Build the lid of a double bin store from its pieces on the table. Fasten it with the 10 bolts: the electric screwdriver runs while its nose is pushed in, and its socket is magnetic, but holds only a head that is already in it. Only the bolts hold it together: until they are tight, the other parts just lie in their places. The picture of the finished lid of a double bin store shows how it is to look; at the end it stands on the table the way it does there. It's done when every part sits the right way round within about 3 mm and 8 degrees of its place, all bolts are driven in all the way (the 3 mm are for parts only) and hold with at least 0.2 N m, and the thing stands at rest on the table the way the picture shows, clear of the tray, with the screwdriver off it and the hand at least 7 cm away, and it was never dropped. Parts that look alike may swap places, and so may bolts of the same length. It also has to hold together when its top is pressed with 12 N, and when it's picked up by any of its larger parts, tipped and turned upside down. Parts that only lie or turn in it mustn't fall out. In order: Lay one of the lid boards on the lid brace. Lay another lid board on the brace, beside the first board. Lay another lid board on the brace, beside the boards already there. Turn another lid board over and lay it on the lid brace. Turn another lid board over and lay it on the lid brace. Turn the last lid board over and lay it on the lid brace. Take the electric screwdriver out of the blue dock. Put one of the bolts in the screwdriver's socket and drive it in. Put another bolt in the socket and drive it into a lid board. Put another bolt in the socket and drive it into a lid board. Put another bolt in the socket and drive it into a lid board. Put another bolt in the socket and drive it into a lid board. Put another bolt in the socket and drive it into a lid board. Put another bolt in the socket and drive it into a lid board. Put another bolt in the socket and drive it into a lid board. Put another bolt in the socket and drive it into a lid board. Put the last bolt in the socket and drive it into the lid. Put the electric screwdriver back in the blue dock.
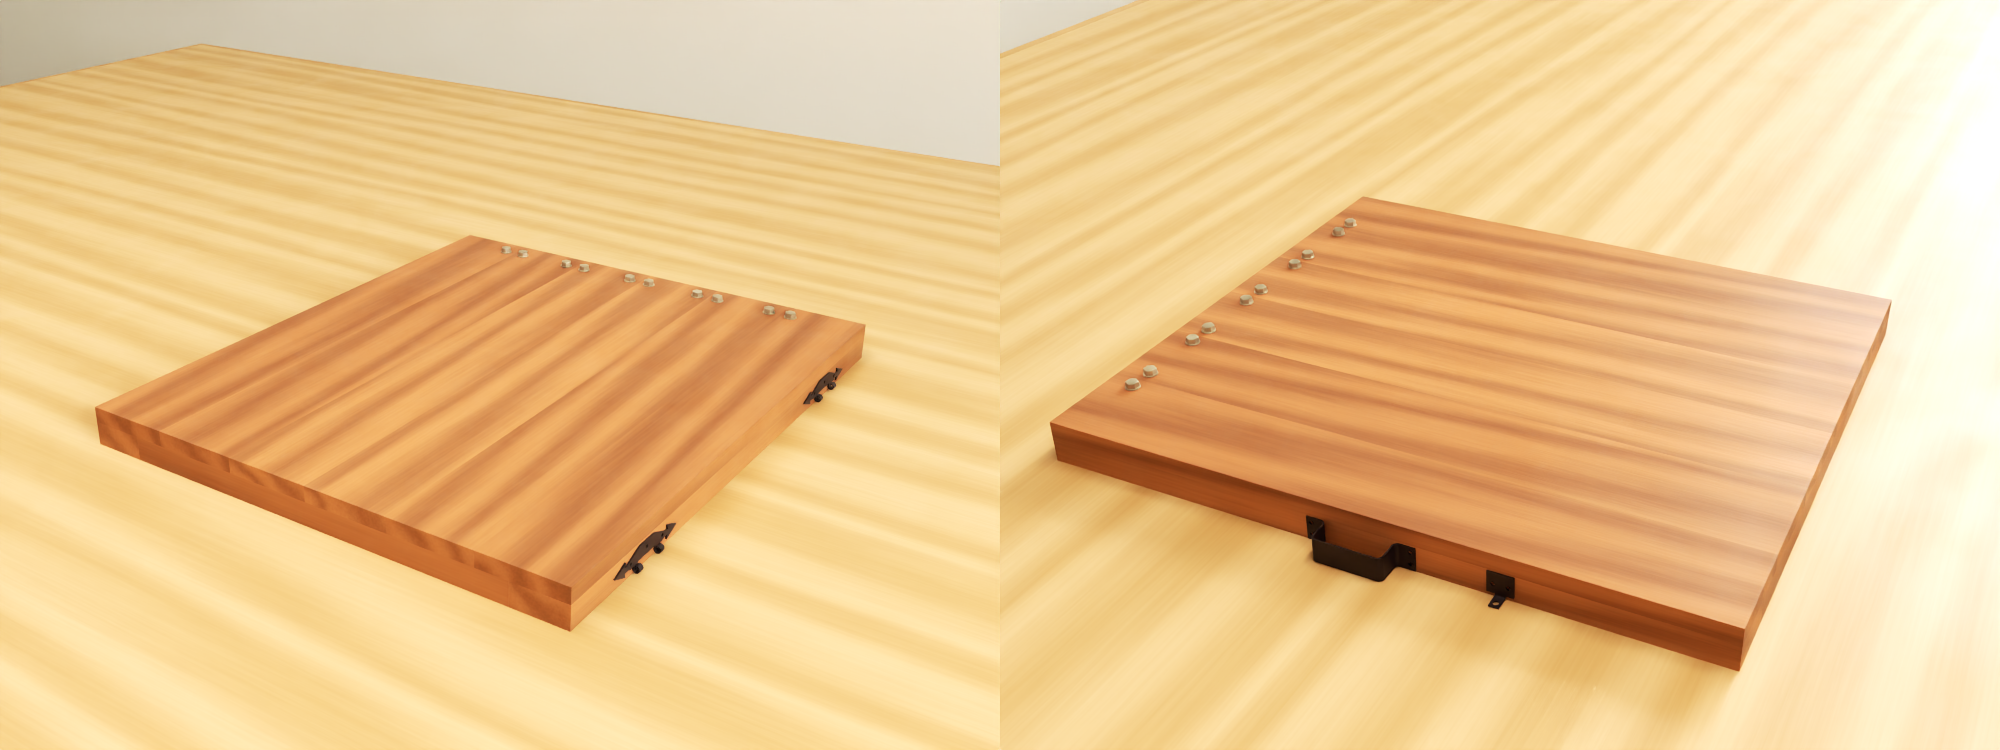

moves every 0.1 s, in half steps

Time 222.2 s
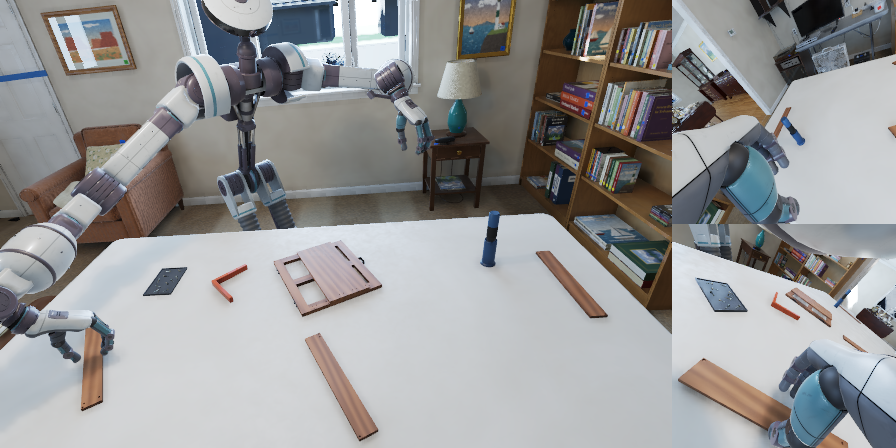C529 R319679423500600500588500547046t521525653i530591654m506591654e306602513 L558605566500600500432500574045t521475653i530409655m506409654e561569698

R497516495500498500500
R497518495t500502500i500499500m500499500
R497516497t500501500
R498510498t501509499i500495500m500498500
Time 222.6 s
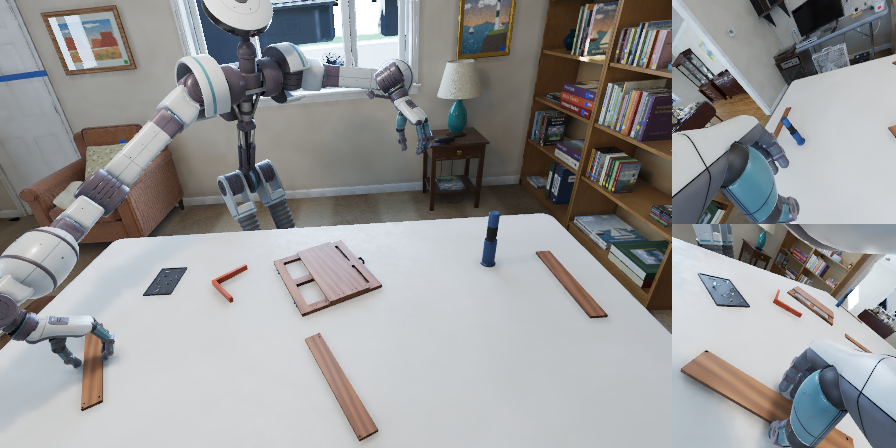C529 R318682422501600500588499548045t521526653i530591654m506591654e310602511 L558605566500600500432500574045t521475653i530409655m506409654e561569698

R500504500t502521496i500488498m500494499
Rt503531491i500481495m501490497
Rt502521494i500486496m500492498
Rt501519494i500487497m500492498
